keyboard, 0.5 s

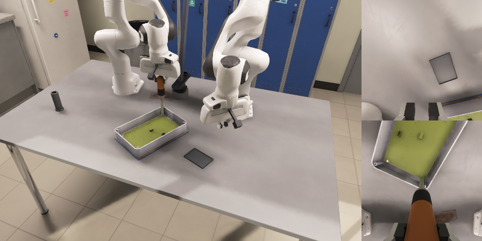R -104 638 1202, 0 100 0, -93 0 37, 36. L 171 681 894, 0 100 0, -92 0 -40, 17. Camera 880, 0 59 81, 100 1 0

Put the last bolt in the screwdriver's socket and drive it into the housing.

R> f7 x36
